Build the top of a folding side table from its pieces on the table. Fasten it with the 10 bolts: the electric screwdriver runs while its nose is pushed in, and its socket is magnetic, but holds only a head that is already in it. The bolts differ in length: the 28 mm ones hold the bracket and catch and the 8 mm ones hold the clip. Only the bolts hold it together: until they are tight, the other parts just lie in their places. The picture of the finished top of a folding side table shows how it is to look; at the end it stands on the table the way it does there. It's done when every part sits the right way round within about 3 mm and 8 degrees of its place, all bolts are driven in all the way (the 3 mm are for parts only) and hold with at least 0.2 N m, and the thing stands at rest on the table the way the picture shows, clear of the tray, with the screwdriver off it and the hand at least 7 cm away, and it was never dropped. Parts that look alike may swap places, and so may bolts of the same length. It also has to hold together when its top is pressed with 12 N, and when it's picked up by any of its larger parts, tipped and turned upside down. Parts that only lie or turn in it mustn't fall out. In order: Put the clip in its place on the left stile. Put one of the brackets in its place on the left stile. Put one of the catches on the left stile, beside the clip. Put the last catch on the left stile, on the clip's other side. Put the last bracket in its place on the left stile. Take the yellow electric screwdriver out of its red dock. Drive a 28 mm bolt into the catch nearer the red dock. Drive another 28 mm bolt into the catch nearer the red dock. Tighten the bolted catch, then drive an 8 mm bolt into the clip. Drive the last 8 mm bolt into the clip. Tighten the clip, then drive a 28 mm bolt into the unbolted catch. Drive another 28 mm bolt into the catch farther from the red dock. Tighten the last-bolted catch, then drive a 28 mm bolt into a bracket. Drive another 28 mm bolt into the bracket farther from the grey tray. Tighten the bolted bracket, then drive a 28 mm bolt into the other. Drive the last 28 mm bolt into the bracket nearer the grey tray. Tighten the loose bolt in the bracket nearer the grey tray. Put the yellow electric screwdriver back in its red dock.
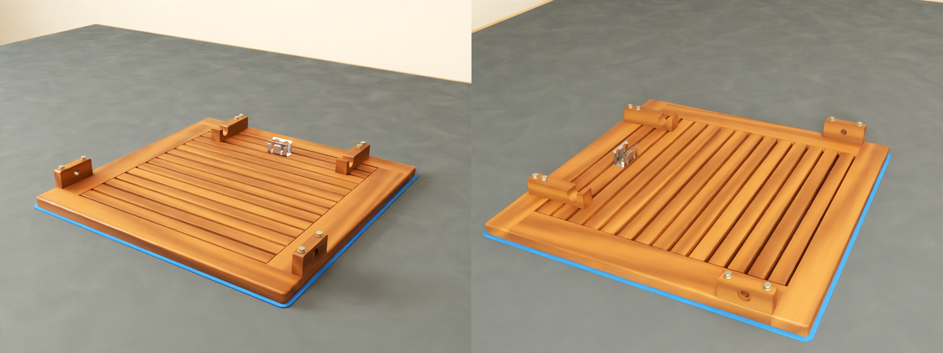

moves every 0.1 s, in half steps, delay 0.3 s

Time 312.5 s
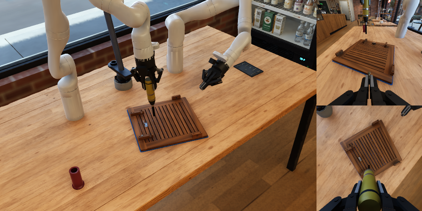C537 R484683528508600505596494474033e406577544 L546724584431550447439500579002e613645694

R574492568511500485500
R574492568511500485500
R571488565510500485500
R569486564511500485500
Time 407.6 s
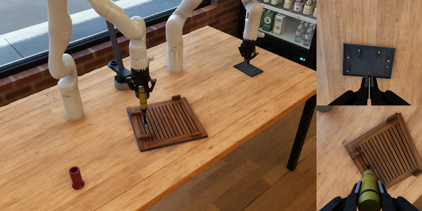C537 R474704542501600500597499475033e410577547 L617735658499600497562498421002e573590658

hold
hold
hold
hold
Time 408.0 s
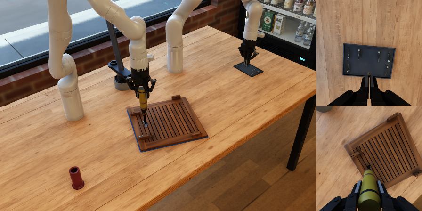C537 R474704542501600500597499475033e410577547 L617735658499600497562498421002e573590658

hold
hold
hold
hold
hold
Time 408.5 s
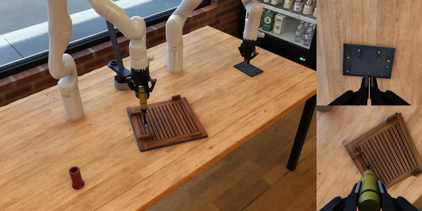C537 R474704542501600500597499475033e410577547 L617735658499600497562498421002e573590658

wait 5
R500496500 L500496500
R500494500 L498490499500502500500
R500488500 L495482496500506500500
R500484500 L490478489497512501500
R501480498 L484478482496522505500
R501480498 L477482478494530508500
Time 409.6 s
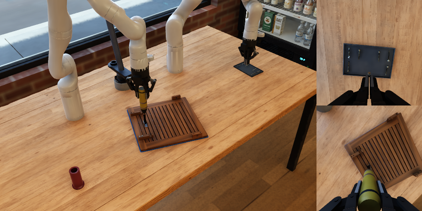C537 R474704542501600501597499475033e410577547 L617734658499600497561498421002e572589658

R501472498 L474486475492534507500
R500466500 L474488472490536506500
R500458500 L472490471490538506500
R500454500 L472490471490538506500
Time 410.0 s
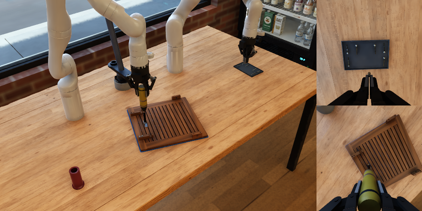C537 R475701542501600501597499475033e408577548 L614730656497600496552498414002e569587659

R501460498 L470494470490536506500
R500472500 L469496472488536506500
R499484502 L470496470488536506500
L472496471487534505500
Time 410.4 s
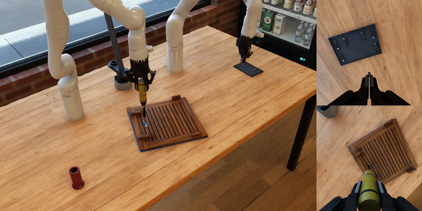C537 R475693542502600500597499475033e404575551 L608727649490599491524493403002e567586663

L471498468487534505500
L470502470487536505500
L471502468488536503500
L472502471486536502500
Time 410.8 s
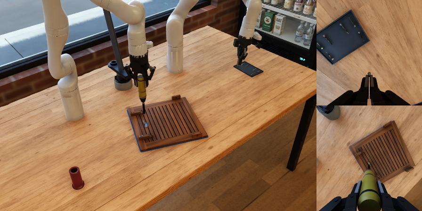C537 R474689542501600501597499475033e402575552 L602726643483598486499486401002e567586666

L472502471486534502500
L472500471485534504500
L470500470484534501500
L472498471482534500500
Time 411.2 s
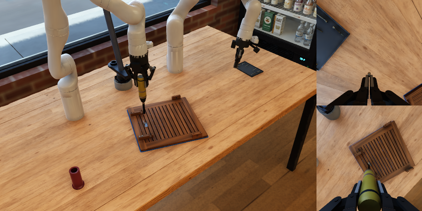C537 R474689542501600501597499475033e402575552 L596727637477596483474477406002e569587668

L470498470484534501500
L472496471484532501500
L470498470482532500500
L472500471480532499500e517512524
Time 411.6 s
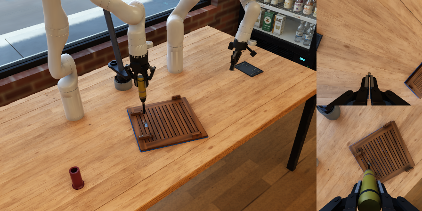C537 R474689542501600501597499475033e402575552 L590727632472594479454468417002e571588671

L474502472480534499500
L474500470480534499500
L473500469481532498500
L469500468481532498500
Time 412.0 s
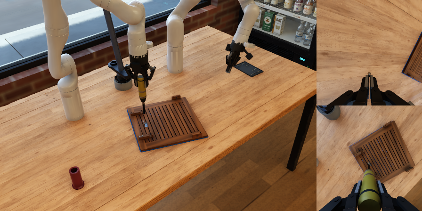C537 R474689542501600501597499475033e402575552 L584726625466591475434458438002e574590674

L469500468479532499500
L471500468477532498500
L472500471478530496500
L469498472478530496500
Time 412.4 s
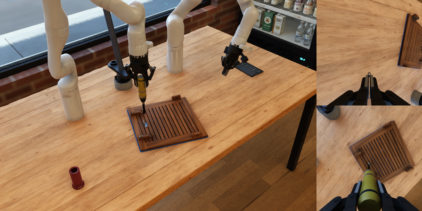C537 R474689542501600501597499475033e402575552 L578727618460587472421452461002e578593676

L469498472478530496500
L472500471478530496500
L472500471478530496500
L472500471478528496500
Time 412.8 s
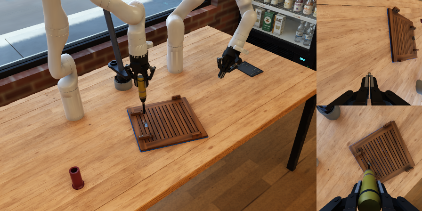C537 R474689542501600501597499475033e402575552 L572727612456584468414450489002e583597680

L471500473476528495500
L471502473474528494500
L469500472474528494500
L470500470474528494500
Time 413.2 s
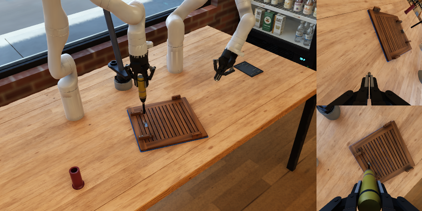C537 R474689542501600501597499475033e402575552 L567727606451580465413453512002e588602682

L472500471475526492500
L474500472474526494500
L473498469475526492500
L473496469475524492500
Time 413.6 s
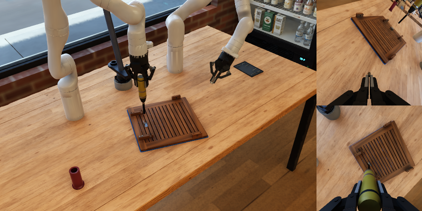C537 R474689542501600501597499475033e402575552 L560727600447576462416461538002e594609685

L471496468473524492500
L473500469472524493500
L474498472474522494500
L474494475477520493500
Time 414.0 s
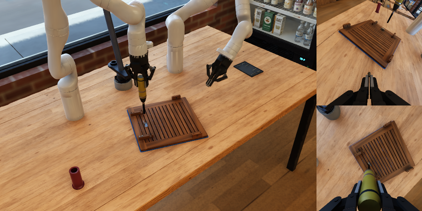C537 R474689542501600501597499475033e402575552 L554726593443571458425476562002e600617685

L478490481481516493500
L483490485486510496500
L490490489
L494490495498502499500
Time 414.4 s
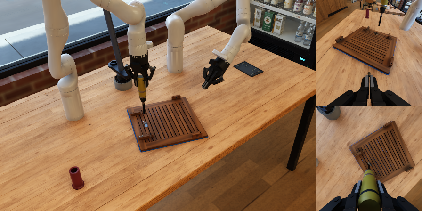C537 R474689542501600501597499475033e402575552 L549726587440566455434491575002e606626685

L496492498
hold
hold
hold
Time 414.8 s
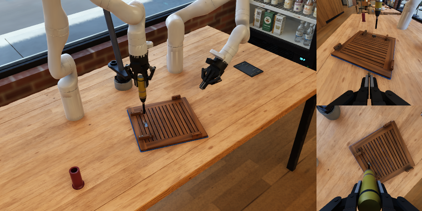C537 R474689542501600501597499475033e402575552 L546724584438564454439499579002e607627685

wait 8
R507496503
R515494510502500496500
R532490517505500494500
R551486524507500490500
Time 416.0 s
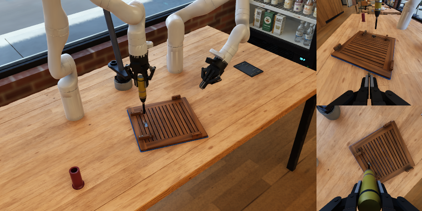C537 R474689542501600501597499475033e402575552 L546723584439564454440499580002e607627685

R569482533510500487500
R580480540514500485500
R588478544515500483500
R593478546513500482500
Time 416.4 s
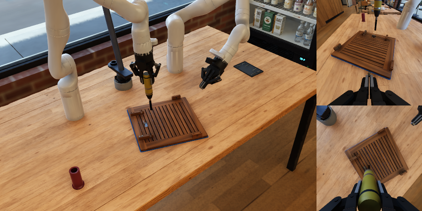C537 R483687546506600504597495474033e404575551 L546723584439564454440499580002e607626685

R593478546513500482500e536514475
R591478546515500483500
R587478541515500483500
R585480540515500483500
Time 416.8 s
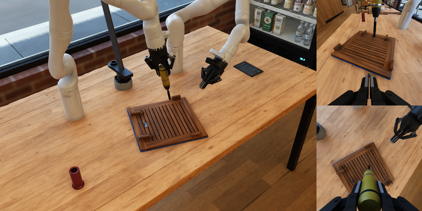C537 R501683556518597514595486474033e411577547 L546723584439564454440499580002e606626685

R576488536512500484500
R563496530509500486500
R544506523507500490500
R530514516
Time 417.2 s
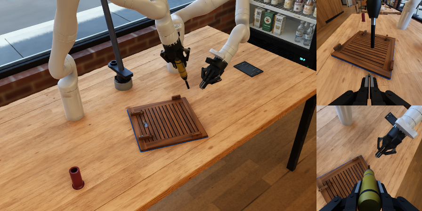C537 R517679564528593523594479472033e419581543 L546723584439564454440499580002e606626685

R515516510
R506512505
R502504501
hold
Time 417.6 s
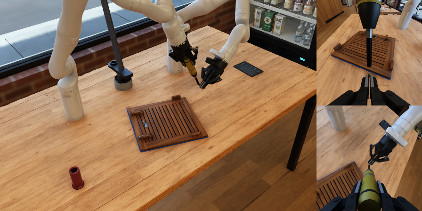C537 R527681569534590527592474471033e425584541 L546723584439564454440499580002e606626685

hold
hold
hold
hold
hold
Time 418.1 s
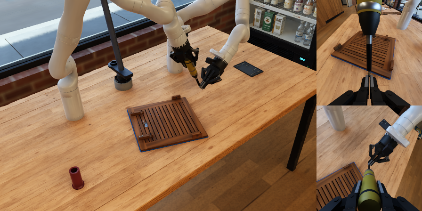C537 R528683569534590527592474471033e427584541 L546723584439564454440499580002e607627685

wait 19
R500500500
R501502503
R503506504
R502508505
R503506504504508502500
R503502504507518503500
R502500501510526507500 L500498500
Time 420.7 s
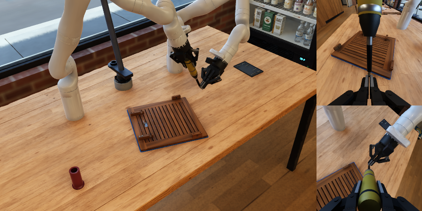C537 R529683570534590527592474471033e427585541 L546723584439564454440499580002e606627685

R500500500512530508500
R500500500514532509500
R500500500513534510500
R501500503513534510500
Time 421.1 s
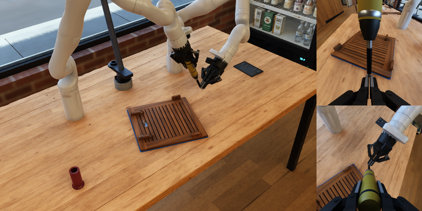C537 R529684570534590527589478460033e428585542 L546723584439564454440499580002e606626685

R500500500513534510500
R500502500514532509500
R501500503513532510500
R501498503511534510500
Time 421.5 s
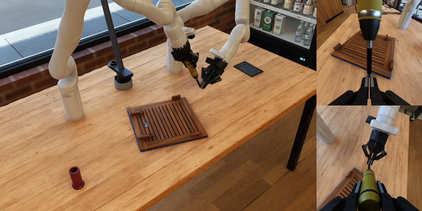C537 R529684570534590527578489438033e428584545 L546723584439565455440499580002e606626685

R502500501513534510500
R503502499514534509500
R502500501513534510500e504500502
R502500501511532510500
